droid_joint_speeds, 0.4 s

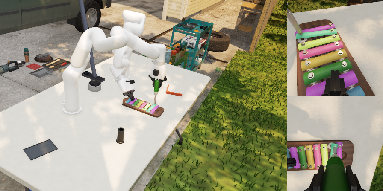R joints 18 23 30 98 -17 61 -38, 484 59 189, 8 -1 -100, 100 4 8, 35. L joints 40 11 24 152 -122 48 159, 331 -3 49, 78 -26 -56, -31 -95 1, 0. Camera 1058 -1475 1010, -35 80 -49, 88 46 12

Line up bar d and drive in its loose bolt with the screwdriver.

[0.00, 0.00, 0.00, 0.00, 0.00, 0.00, 0.00, 0.71, 0.00, 0.00, 0.00, 0.00, 0.00, 0.00, 0.00, 0.99]
